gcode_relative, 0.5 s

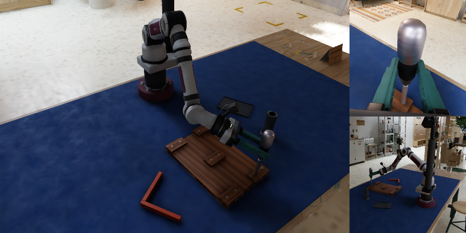R 631 17 151, 76 55 -33, 59 -81 0, 29. Camera 923 -510 741, -63 42 -65, 55 83 1

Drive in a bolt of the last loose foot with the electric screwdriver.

G91 G1 X0.1 Y-0.6 Z-0.9 A0.0 B0.0 C0.0 S0.0
